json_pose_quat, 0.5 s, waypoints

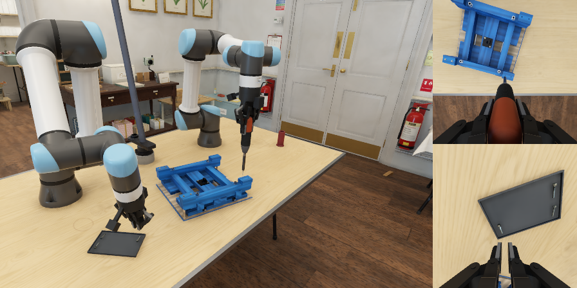R 478 -338 68, -21 23 -95, -93 -35 13, 10. L 559 92 308, 1 0 -100, 0 100 0, 36. Camera 1106 -685 624, -62 69 -38, 73 68 4
{"right": {"position": [0.478, -0.338, 0.068], "rotation": [0.031, -0.808, 0.568, 0.155], "gripper": 0.010}, "left": {"position": [0.559, 0.092, 0.308], "rotation": [0.007, 0.000, 1.000, -0.001], "gripper": 0.036}}

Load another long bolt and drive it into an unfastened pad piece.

{"right": {"position": [0.479, -0.340, 0.051], "rotation": [0.035, -0.889, 0.449, 0.079]}, "left": {"position": [0.559, 0.093, 0.299], "rotation": [0.009, 0.000, 1.000, 0.001], "gripper": 0.001}}
